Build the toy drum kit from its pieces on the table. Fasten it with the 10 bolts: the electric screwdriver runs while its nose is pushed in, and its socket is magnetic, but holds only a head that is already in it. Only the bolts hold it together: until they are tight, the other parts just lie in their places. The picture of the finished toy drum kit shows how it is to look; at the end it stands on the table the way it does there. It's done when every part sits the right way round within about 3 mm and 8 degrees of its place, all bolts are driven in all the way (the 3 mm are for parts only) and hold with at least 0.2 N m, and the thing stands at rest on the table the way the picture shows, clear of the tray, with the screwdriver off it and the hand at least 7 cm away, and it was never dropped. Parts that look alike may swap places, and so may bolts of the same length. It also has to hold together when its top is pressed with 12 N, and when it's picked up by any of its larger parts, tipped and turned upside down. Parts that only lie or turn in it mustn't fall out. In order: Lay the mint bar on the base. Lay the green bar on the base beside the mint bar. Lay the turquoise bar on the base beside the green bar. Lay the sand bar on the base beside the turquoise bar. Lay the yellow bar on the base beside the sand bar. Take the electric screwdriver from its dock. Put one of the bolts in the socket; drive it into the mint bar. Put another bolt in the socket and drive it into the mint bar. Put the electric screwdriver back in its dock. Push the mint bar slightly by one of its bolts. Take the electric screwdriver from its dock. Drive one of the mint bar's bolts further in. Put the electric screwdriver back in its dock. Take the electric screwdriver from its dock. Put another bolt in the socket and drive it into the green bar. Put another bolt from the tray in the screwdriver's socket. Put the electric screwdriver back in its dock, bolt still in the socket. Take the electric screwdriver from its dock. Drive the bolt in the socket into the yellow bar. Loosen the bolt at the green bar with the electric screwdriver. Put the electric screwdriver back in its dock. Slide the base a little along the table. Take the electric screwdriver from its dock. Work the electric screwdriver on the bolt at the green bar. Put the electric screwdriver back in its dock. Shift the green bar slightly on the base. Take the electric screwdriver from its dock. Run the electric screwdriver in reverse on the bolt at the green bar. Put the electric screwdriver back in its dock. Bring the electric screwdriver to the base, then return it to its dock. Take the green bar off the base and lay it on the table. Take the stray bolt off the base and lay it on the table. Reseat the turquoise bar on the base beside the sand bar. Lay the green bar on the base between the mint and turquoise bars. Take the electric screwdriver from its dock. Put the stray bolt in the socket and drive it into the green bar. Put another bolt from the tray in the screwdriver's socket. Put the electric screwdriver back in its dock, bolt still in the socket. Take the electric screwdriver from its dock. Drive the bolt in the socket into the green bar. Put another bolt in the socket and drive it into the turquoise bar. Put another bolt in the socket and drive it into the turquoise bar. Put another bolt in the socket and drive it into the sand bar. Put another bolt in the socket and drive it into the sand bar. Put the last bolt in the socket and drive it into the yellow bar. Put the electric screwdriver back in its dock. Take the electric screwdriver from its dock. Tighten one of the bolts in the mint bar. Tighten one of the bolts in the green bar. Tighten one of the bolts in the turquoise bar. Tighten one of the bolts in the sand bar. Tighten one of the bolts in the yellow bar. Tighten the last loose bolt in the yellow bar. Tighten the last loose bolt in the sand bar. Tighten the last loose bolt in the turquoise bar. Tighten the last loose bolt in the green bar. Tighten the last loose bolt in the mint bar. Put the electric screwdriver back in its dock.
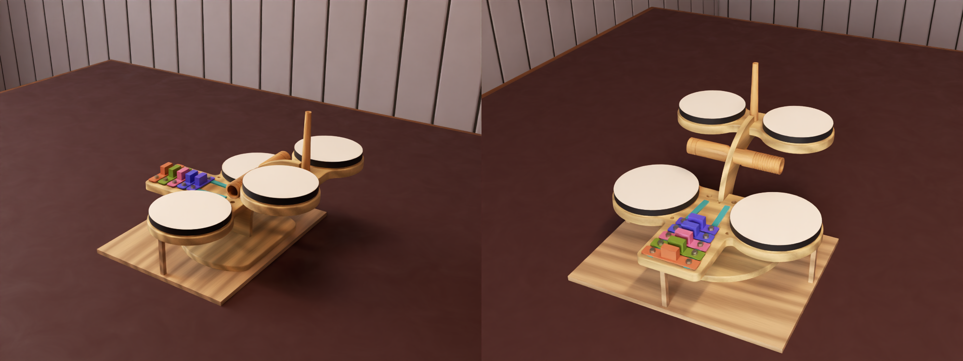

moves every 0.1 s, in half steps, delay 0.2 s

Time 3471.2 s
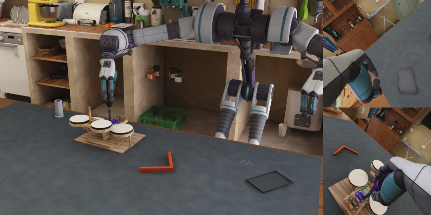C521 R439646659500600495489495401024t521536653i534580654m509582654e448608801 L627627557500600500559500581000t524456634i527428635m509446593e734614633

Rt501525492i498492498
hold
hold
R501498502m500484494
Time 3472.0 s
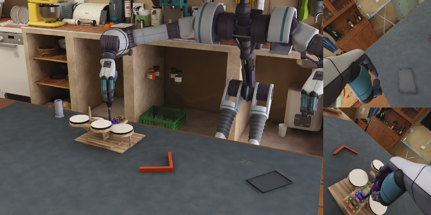C521 R440646659499600494489494401025t521536653i533580655m509582654e448607801 L627627557500600500559500581000t524456634i527428635m509446593e734614633

hold
hold
Rt502524492
hold
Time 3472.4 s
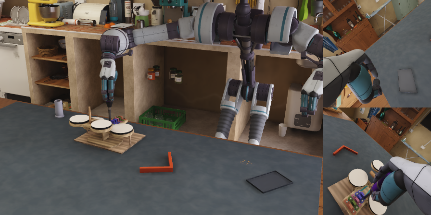C521 R440646659499600494489494401025t521536653i533580655m509582654e448607801 L627627557500600500559500581000t524456634i527428635m509446593e734614633

hold
hold
hold
hold
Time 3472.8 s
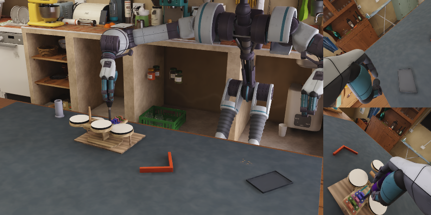C521 R440646659499600494489494401025t521536653i533580655m509582654e448607801 L627627557500600500559500581000t524456634i527428635m509446593e734614633

hold
hold
hold
hold
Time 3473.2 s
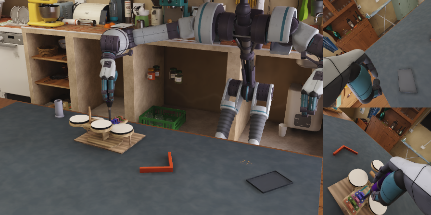C521 R440646659498600494489494401025t521536653i533580655m509582654e448607801 L627627557500600500559500581000t524456634i527428635m509446593e734614633

hold
hold
R502498499
R503498501
